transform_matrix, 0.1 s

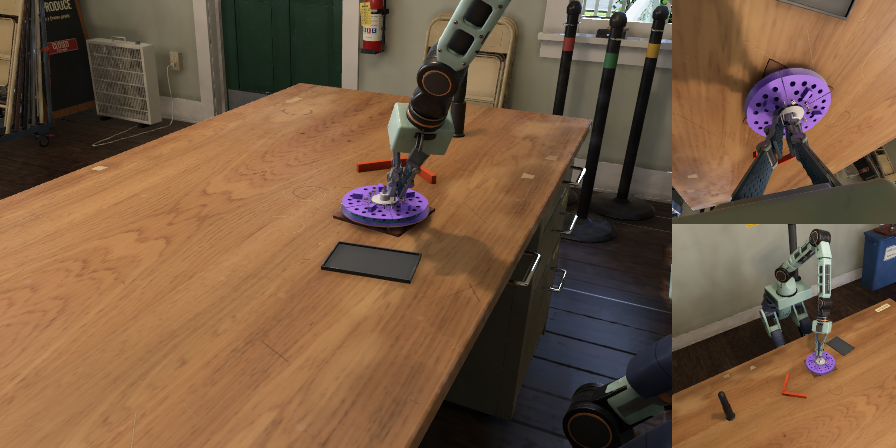R 557 -93 70, 36 -36 -86, 82 57 11, 6. Base. Camera 156 946 509, 41 -81 -42, -89 -46 1
matrix: -0.448 0.817 0.363 0.557 0.741 0.567 -0.360 -0.093 -0.499 0.108 -0.860 0.070; gripper: 0.006
base: 0.000 0.000 0.000

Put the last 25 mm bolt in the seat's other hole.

matrix: -0.449 0.817 0.363 0.558 0.741 0.567 -0.359 -0.093 -0.499 0.108 -0.860 0.069
